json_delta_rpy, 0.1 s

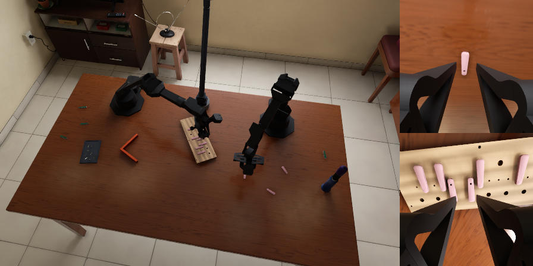R 266 46 72, 0 0 -100, -88 -47 0, 28. L 419 314 45, 14 2 -99, 0 100 2, 27. Camera 1113 200 1395, -54 -10 -83, -18 98 -1

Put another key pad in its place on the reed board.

{"right": {"position": {"x": 20.3, "y": -14.2, "z": 2.7}, "rotation": {"roll": -0.2, "pitch": 0.1, "yaw": -2.6}}, "left": {"position": {"x": -0.6, "y": -1.0, "z": -5.5}, "rotation": {"roll": -0.3, "pitch": -1.7, "yaw": -0.4}}}
